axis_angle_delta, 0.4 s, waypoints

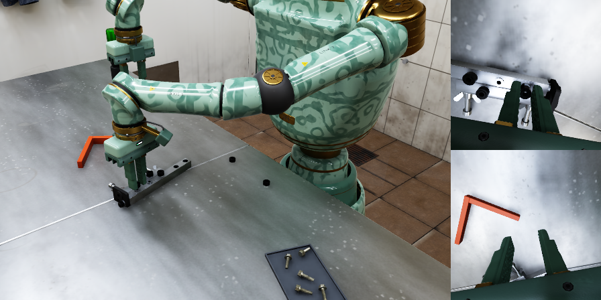R 477 -250 162, -1 0 -100, -100 0 1, 34. L 613 -5 47, -1 0 -100, 97 24 -1, 16. Base. Camera 951 760 613, -52 -68 -51, -79 61 0

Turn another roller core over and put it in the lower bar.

right position: 0.0 0.0 0.0
left position: 0.0 0.0 -0.7; rotation: 0.43 -0.64 0.64 0.8; gripper: 1.1
base: 0.0 0.0 0.0
